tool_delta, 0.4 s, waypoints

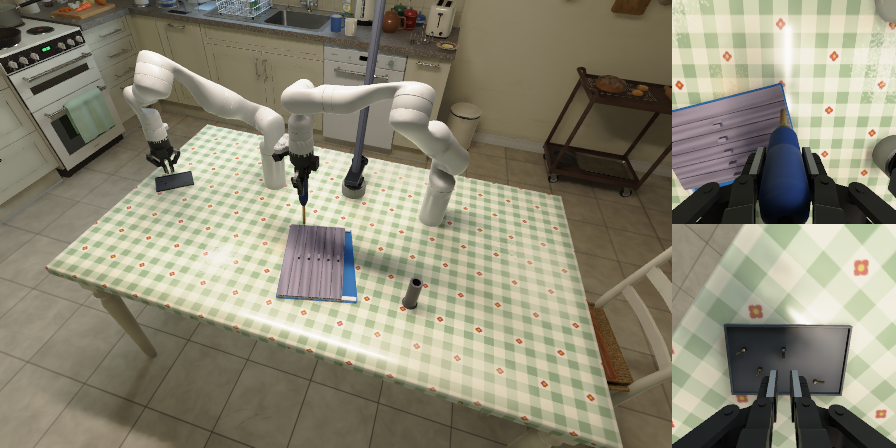R -651 874 1162, 0 100 0, 92 0 40, 11. L -82 736 905, 0 100 1, 29 -1 96, 33. Camera 1705, 3 71 70, 100 -4 0

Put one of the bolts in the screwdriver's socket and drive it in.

L501500503500500500467
